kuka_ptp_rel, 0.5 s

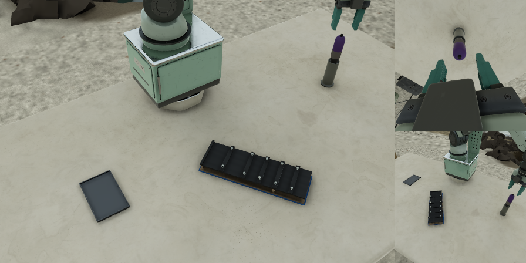R joints -65 46 -2 76 2 59 95, 259 492 247, 0 -1 -100, -54 -84 1, 58. Camera 944 -500 898, -59 36 -72, 53 85 -1

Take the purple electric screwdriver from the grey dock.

PTP_REL {A1 -0.26, A2 1.77, A3 -0.03, A4 -0.17, A5 0.11, A6 -1.60, A7 0.18}
